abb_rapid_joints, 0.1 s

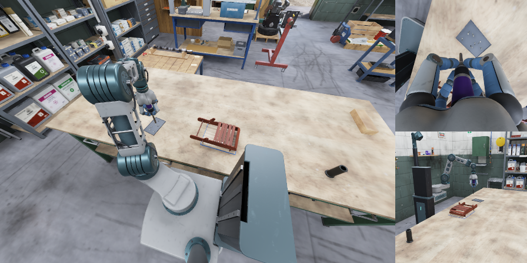R joints 17 49 13 106 -2 60 40, 374 -380 207, 2 0 -100, -25 -97 0, 20, tips 0 -19 156, 20 0 156, 0 20 155, -20 0 154. Torso joints 576. Base. Head -75 54. Camera -41 92 779, 15 -57 -81, -97 -26 0
MoveAbsJ [17.2,48.8,13.1,105.8,-2.1,60.4,40.2], vmax, fine, tool0;
g_MoveTo 20.3;
Set_thumb [0.0,-19.5,155.6];
Set_index [20.3,0.0,155.7];
Set_middle [0.0,19.8,155.5];
Set_ring [-20.0,0.0,154.5];
Set_torso [576.4];
Set_base [0.0,0.0,0.0];
Set_head [-75.0,54.0];

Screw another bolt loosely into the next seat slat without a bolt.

MoveAbsJ [17.0,45.0,17.5,101.8,-3.0,59.9,39.2], vmax, fine, tool0;
g_MoveTo 5.4;
Set_thumb [1.0,0.3,144.3];
Set_index [-19.7,3.0,124.7];
Set_middle [4.0,-18.2,128.5];
Set_ring [16.9,4.0,126.5];
Set_base [0.1,0.0,0.0];
